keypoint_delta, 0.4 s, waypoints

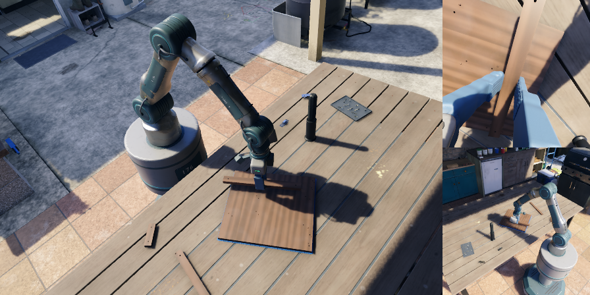R 4 957 730, -1 100 1, 22 -1 98, 24. Base. Camera 1770, -11 72 69, 99 15 0

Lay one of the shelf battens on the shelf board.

R530508479507501523496501475 B500500500
